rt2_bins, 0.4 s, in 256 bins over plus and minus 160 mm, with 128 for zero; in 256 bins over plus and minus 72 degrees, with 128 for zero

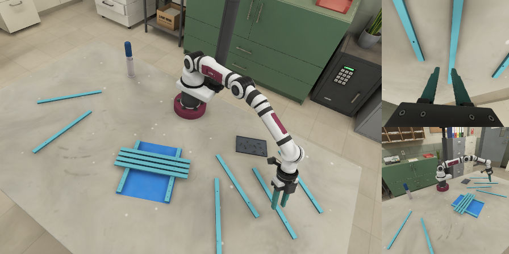R 279 576 57, 22 24 -95, -75 66 0, 30. Camera 809 436 902, -59 -30 -75, -54 84 9

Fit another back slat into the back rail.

0 122 142 128 129 128 133 161
